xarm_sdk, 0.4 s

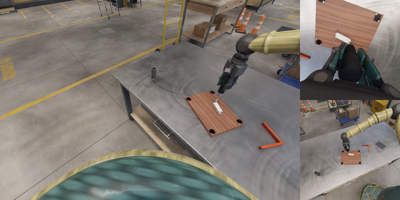R 716 -312 182, 0 -4 -100, 87 50 -2, 34. Camera 125 14 664, 63 12 -77, 19 -98 0
arm.set_servo_cartesian([715.7, -311.9, 182.2, -178.7, 1.9, 119.8])
arm.set_gripper_position(260)

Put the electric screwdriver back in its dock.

arm.set_servo_cartesian([716.5, -312.4, 186.8, -178.9, 2.0, 119.8])
arm.set_gripper_position(0)
